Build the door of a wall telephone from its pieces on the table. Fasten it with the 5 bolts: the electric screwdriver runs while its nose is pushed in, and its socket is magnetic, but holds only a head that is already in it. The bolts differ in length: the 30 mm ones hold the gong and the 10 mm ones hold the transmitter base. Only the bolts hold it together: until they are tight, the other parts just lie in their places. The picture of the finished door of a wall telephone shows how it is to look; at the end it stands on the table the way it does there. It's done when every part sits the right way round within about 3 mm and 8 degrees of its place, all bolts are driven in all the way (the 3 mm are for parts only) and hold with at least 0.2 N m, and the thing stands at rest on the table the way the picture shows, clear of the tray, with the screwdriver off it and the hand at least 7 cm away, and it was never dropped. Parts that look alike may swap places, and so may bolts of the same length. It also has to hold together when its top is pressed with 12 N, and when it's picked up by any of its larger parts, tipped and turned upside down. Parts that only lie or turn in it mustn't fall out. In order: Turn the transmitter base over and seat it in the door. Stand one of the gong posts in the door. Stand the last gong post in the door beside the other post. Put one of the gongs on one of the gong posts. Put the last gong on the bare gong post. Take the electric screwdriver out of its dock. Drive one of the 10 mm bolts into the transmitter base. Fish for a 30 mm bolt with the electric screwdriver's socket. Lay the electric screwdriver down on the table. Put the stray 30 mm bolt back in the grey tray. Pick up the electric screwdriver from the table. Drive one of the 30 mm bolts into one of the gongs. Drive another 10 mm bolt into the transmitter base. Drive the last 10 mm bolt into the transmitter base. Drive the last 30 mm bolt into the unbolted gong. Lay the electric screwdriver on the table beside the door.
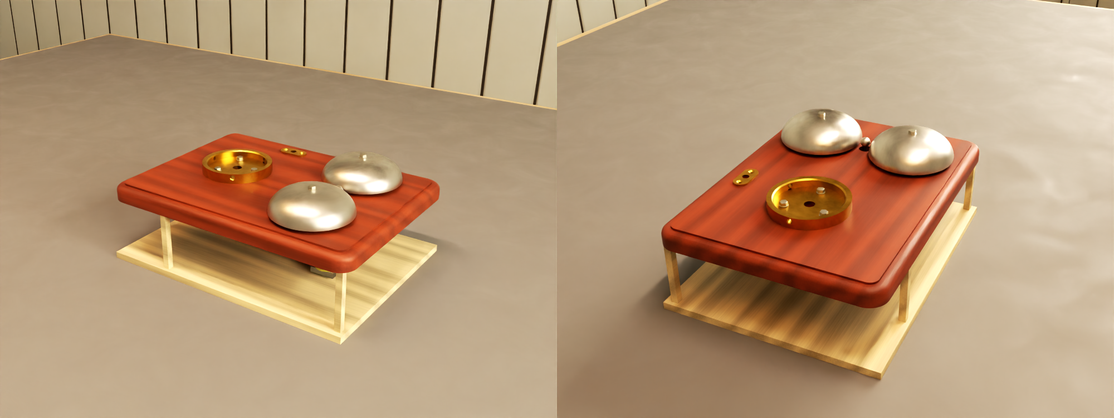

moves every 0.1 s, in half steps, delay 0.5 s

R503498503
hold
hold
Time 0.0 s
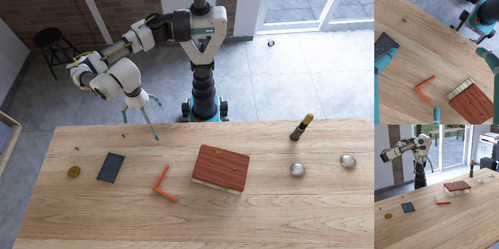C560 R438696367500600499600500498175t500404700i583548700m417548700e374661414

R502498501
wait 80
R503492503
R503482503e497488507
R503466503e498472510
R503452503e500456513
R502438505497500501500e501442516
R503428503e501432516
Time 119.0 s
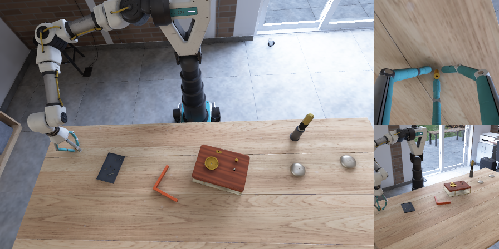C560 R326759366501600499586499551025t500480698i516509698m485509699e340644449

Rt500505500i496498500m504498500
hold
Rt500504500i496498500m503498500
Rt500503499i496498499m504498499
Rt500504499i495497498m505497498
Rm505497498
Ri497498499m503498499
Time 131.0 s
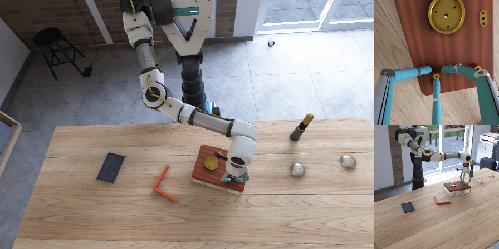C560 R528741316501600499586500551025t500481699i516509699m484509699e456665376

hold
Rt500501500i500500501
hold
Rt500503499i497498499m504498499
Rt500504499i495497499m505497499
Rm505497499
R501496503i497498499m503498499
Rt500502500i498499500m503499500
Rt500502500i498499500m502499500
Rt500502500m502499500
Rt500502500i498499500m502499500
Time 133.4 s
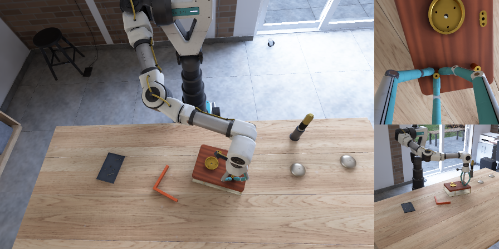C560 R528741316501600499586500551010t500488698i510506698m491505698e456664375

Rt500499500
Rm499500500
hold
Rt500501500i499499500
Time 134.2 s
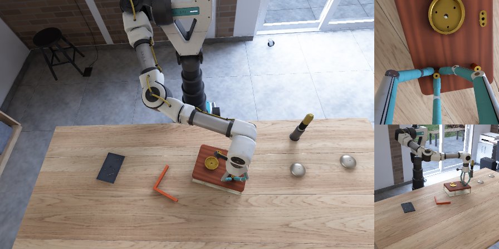C560 R528741316501600499586500551012t500487699i511506699m491506698e456664375

Ri499499500m501499500
Ri500499500
Rt500501500
Rt500500501m500500501
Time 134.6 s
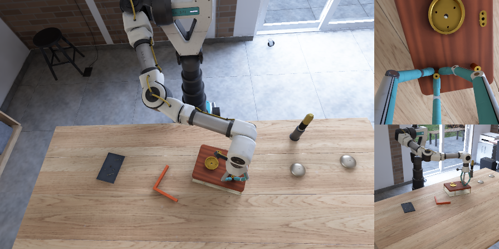C560 R528741316501600499586500551010t500488699i510506699m491506698e456664375

hold
Ri501500500
Rt500500499
Rm500500499
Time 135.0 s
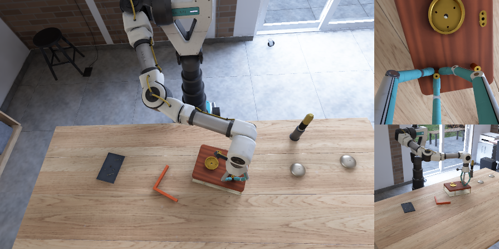C560 R528741316501600499586500551011t500488699i510506699m491505699e456664375

Rm499501499
hold
hold
Ri499500500
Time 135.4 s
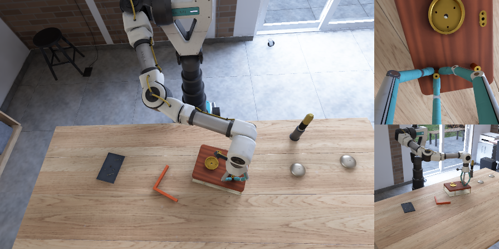C560 R528741316501600499586500551012t500487700i511506699m490506700e456664375

Rt500502500i497499500m502499500
Ri497499499
hold
Rt500502500m503498500
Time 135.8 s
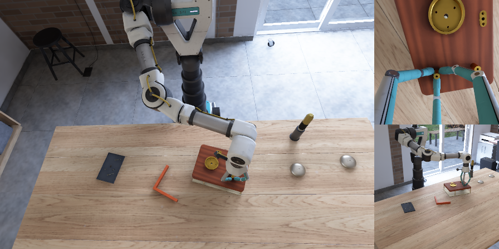C560 R528741316501600499586500551013t500487699i511506699m490506699e456664375

Ri499499500
Rm502498500
Rm501499499
Rt500501499i499500500
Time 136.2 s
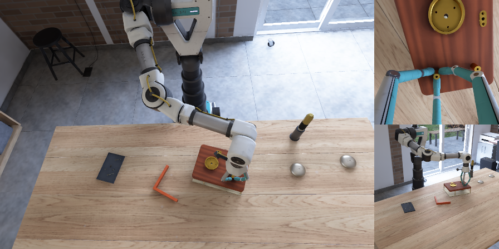C560 R528741316501600499586500551011t500488699i510506699m490506699e456664375

Rt500501500
Rm501499500
hold
Rm501500500
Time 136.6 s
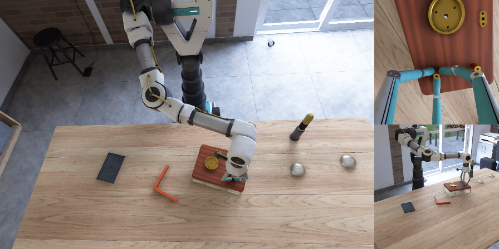C560 R528741316501600499586500551010t500488700i510506699m491506700e456664375

Ri500499500
hold
hold
Ri499500500m501499500
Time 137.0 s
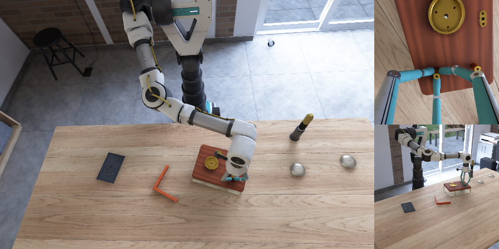C560 R528741316501600499586500551011t500488700i510506699m490506699e456664375

hold
Rt500502499i496498499m503498499
Rt500504498i495497498m505497498
Ri495497498
Rm505497498
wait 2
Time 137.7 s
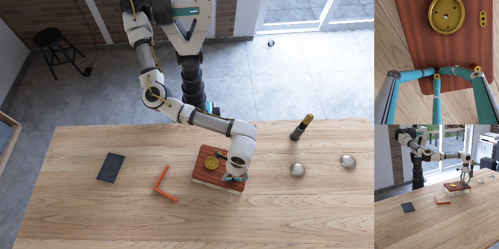C560 R528741316501600499586500551011t500488700i511506700m491506700e456664375

Rm505497498
hold
hold
hold
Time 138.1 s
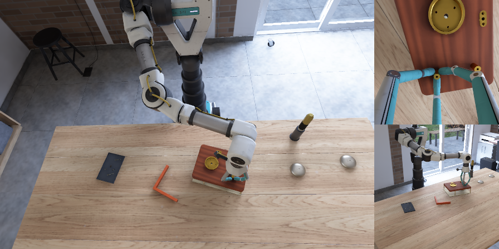C560 R528741316501600499586500551009t500489699i510506699m491506699e456664375

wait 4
R502496501
R500496500
hold
R500498500
hold
R502500501m506497498
hold
hold
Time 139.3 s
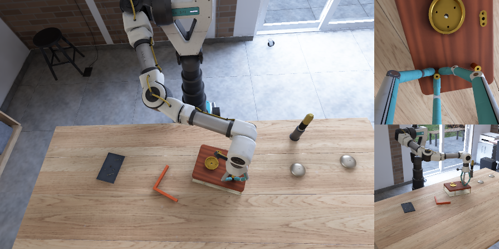C560 R528740316501600499586500551009t500489699i510506699m491506699e456664375

Rm505497498
hold
Ri495497498
hold
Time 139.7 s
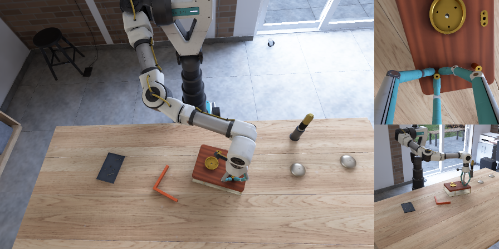C560 R528741316501600499586500551009t500489699i510506699m492506699e456664375

hold
Rt500502500i496498499m504497499
Rt500501500i498499500m502499500
Rt500500499i501500500m500501500
Rt500499500i501501500m499501500
Rt500498500i502501500m498501500
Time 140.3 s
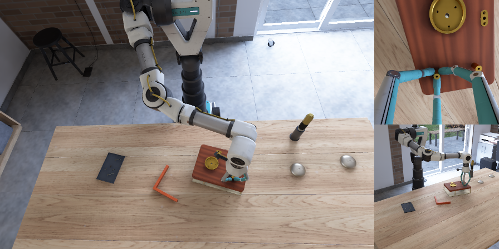C560 R528741316501600499586500551009t500489699i510505699m492506699e456664376

Rt500497500i502501500m498501500
Ri503502500m497501500
Rt500499500
hold
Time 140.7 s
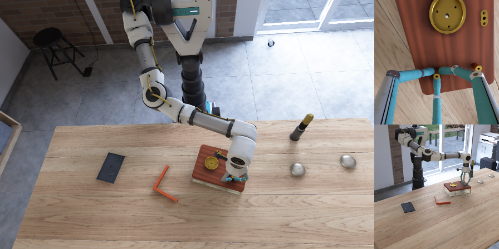C560 R528741316501600499586500551011t500488699i511506700m491506700e456664376

Rt500496500i504502500m495503500
Rt500495500i504502500m495503500
Ri503502500
Rm498501500
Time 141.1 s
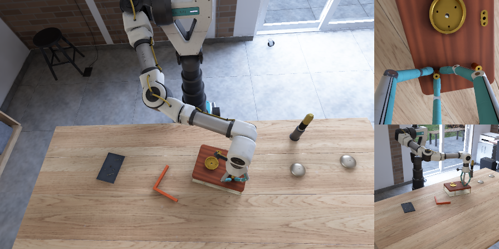C560 R528741316501600499586500551016t500485699i513507699m489507699e456664376

hold
hold
hold
hold
hold
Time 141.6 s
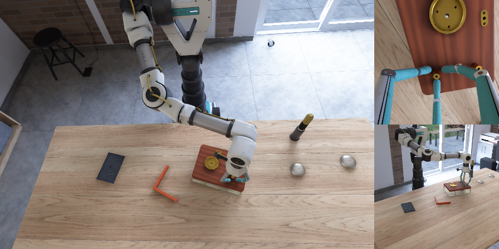C560 R528741316501600499586500551027t500480699i517510699m483510699e456664376

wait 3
Rt500499500i502501500m499500500
R501494503
R501490503
R499482502
R499476502
R502468501
R501464503
R501466503
R501472503
R501482503502500501500
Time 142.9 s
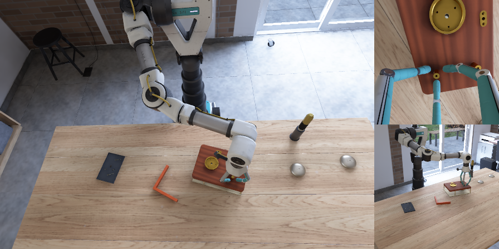C560 R528740316501600499586500551030t500479699i519511699m482510699e456664375

hold
hold
hold
hold
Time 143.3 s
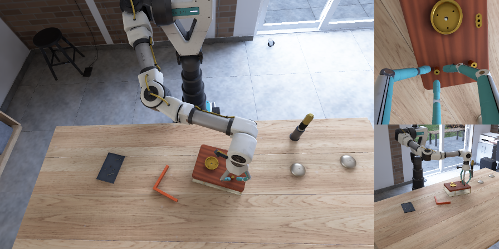C560 R528735316501600498586500551030t500479699i519511699m482510699e455662374

hold
hold
hold
hold
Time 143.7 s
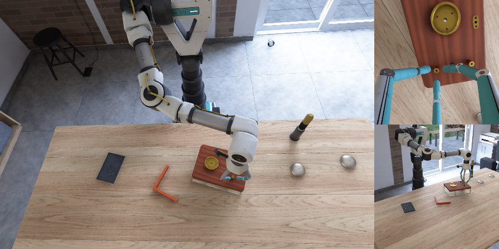C560 R528733316501600499586499551030t500479699i519511699m482510699e455661374

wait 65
R501496503
R501490503
R501486503
R501482503
R501482503
R501482503
R501486503
hold
hold
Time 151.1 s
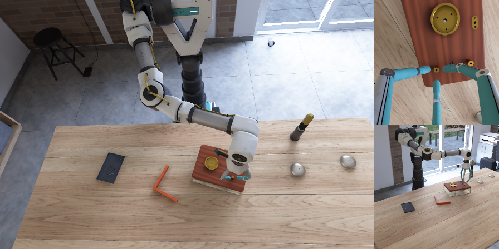C560 R528732316501600499586500551030t500479699i519511699m482510699e455661374

hold
hold
hold
hold
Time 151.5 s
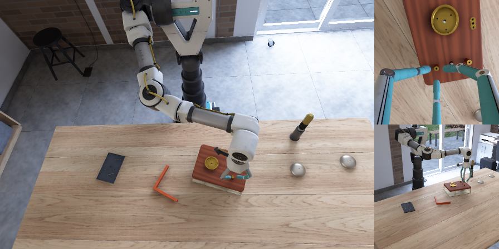C560 R528729316501600499586500551030t500479699i519511699m482510699e455660374

B500505500
B499512500
B498521500
B497529500
R514500502 B496537500
B495544499
B495550499
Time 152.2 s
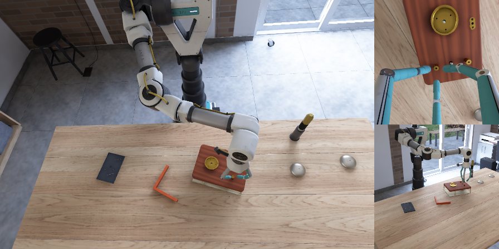C560 R528729316501600499586499551030t500479699i519511699m482510699e456660374

B495554500
B494559500
B493564500
B493568499
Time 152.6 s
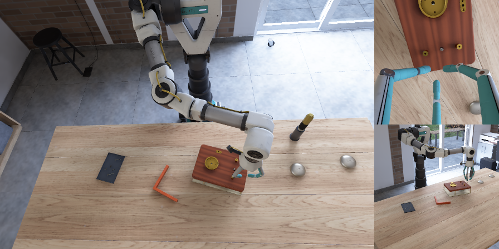C560 R542729317501600499586499551030t500479699i519511699m482510699e469659375

B493571499
B492574500
B492575500
B493574500
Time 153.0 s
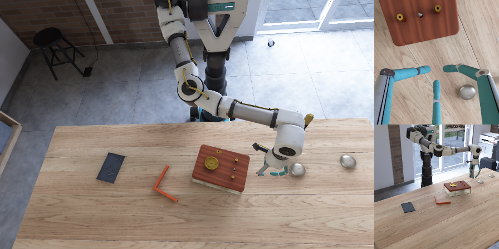C560 R565729319501600499586499551030t500479699i519511699m482510699e490659376

B493571499
B493568499
B493565500
B494561500
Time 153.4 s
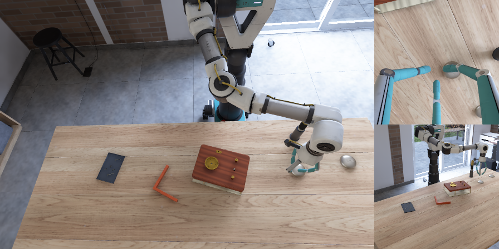C560 R596729321501600499586499551030t500479699i519511699m482510699e520659379

B494558500
B495553500
B495547500
B496539500
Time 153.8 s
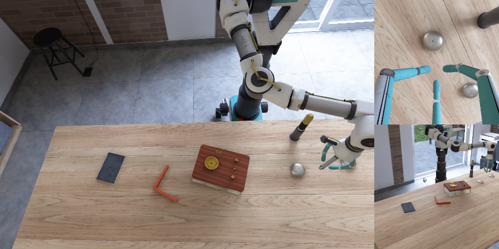C560 R623729323500600499586500551030t500479699i519511699m482510699e549660381

B497531500
B498523500
B498514499
B499506499
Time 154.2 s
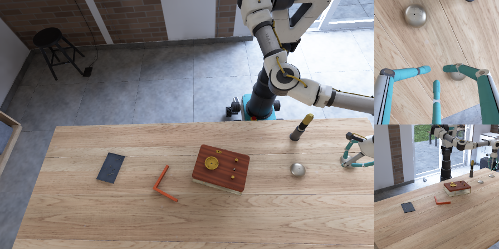C560 R649729325501600499586500550030t500479699i519511699m482510699e574660383

hold
hold
hold
hold
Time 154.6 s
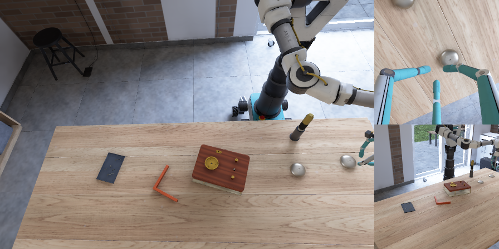C560 R662729326500600499586500551030t500479699i519511699m482510699e587660384

hold
hold
hold
hold
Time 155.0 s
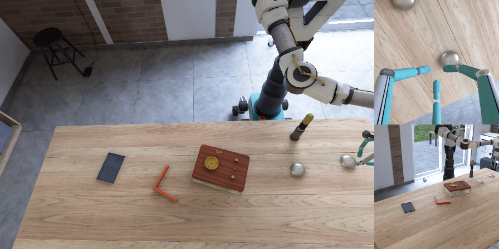C560 R660729326501600499586499550030t500479699i519511699m482510699e588660385

hold
hold
hold
hold
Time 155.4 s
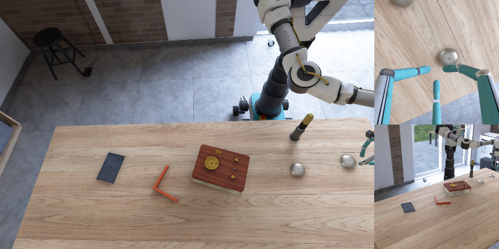C560 R663729327501600499586500550030t500479699i519511699m482510699e590659385

B500500500
Rt500498500i501501500m498501500
R503500503500496500500t500493500i506503500m494504500
R498504505500492500500t500488500i510506500m489506500
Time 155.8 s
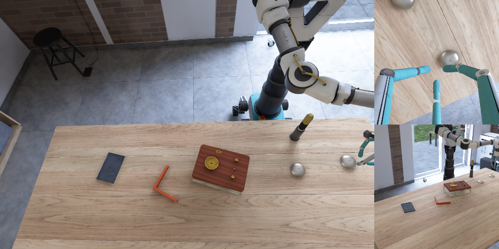C560 R661729327501600499586499550030t500479699i519511699m482510699e589660385

R500512509500480500500t500484500i513508500m486508500
R505520513500468500500t500483500i515509500m485508500
R511528518500454500500t500483500i515509500m485509500
R516538523498442499500t500488500i511506500m489506500
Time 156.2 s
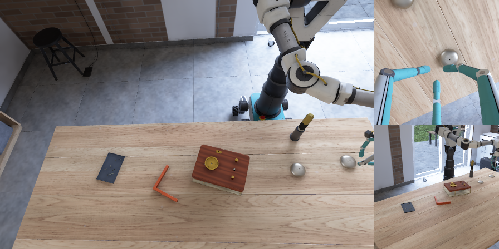C560 R662729327501600499586500550032t500478699i519511699m481511699e590660385

R521544527498432499500
R521550527498424499500
R521550527500422500500i501501500
R519550526500422500500
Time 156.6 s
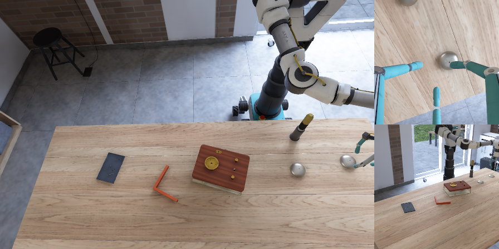C560 R662731328501600500580500560071t500458699i536521699m464521699e589660385

R517546525500430500500
R514540522498440499500
R511530518498452499500
R508522512500466500500
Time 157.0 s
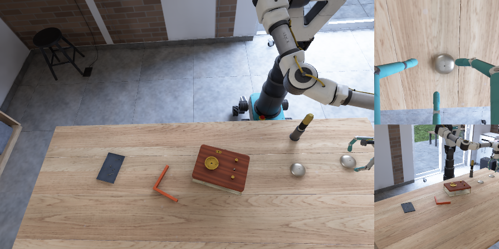C560 R665739332501600499551500586089t500449699i544525699m456525699e589663386

R505512509500478500500
hold
hold
hold
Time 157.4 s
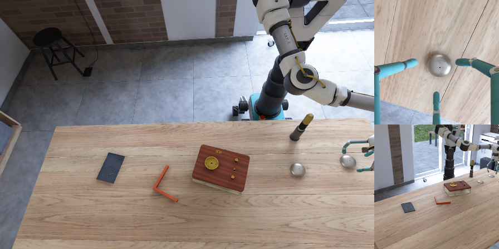C560 R668747335501600500515500599090t500449699i544526699m456525699e591665387

hold
hold
hold
hold
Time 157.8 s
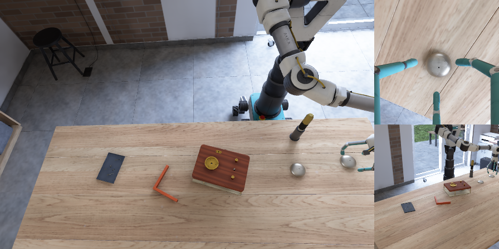C560 R669749337501600500503500600090t500449699i544526699m456525699e591666388

hold
Rt500502500i499499500m502499500
R499506502t500503500i497498500m503499500
R497516503t500503500i496497500m504498500
R494528504t500503500i496497500m504498500
R493538506t500504500i496498500m504498500
R494540504t500504500i496498500m504498500
R497536503t500504500i496498500m503498500
R498528504499500502500t500500501i501500500m499500500
R501518503t500499500i502501500
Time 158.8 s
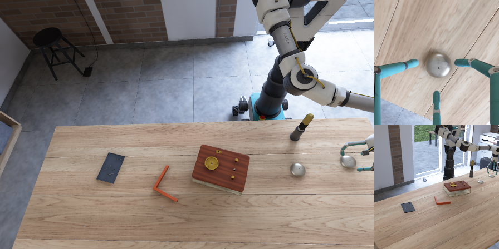C560 R669750337501600500502500600084t500451699i542524699m459524699e591667388

R501510503t500499500
hold
hold
R501500503
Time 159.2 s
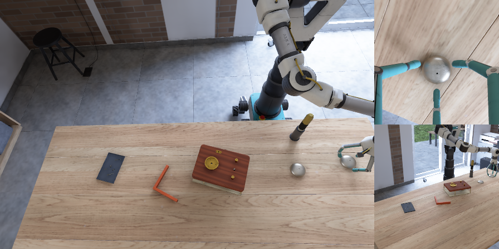C560 R668756337501600500502500600074t500456699i537521699m463522699e591670389

hold
hold
Rt500503500i497499500m503499500
Ri496498500m504498500
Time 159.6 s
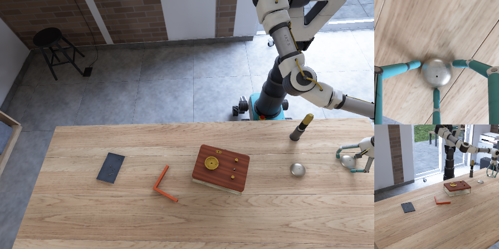C560 R667759337501600500502500600077t500455699i539522699m461522699e592671390

Rt500507499i490495499m510495499
Rt500509499i489494499m513493499
Rt500509499i489494499m512493499
Rt500498501i502501501m497501501
R501500503t500497501m497502501
R502500510t500497501i503502500m497502500
R502500521m497502500
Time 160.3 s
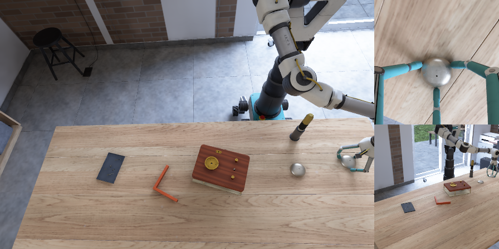C560 R668759337501600500502500600065t500461699i533520699m467519699e592671390

R502500538i502501500
R502500554t500502500i501500500
R503500565t500503499i499500500
R502500572i499500500
R503500576m499501501
R504500579t500502500
